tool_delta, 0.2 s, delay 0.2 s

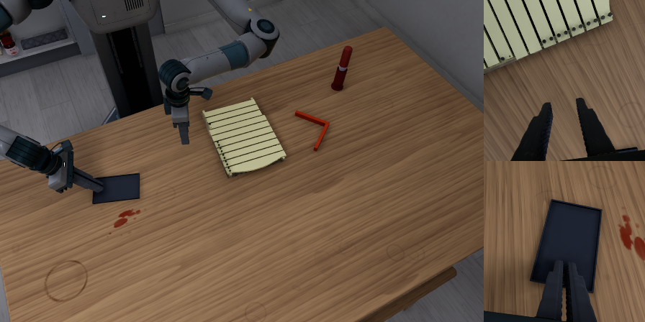R -441 1108 658, 49 86 10, 20 0 -98, 6. L -166 1017 799, 0 100 0, 13 0 -99, 36. Base. Camera 1133, 2 82 57, 100 -2 0

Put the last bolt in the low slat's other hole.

R497501507500499500502 L500500500 B500500500
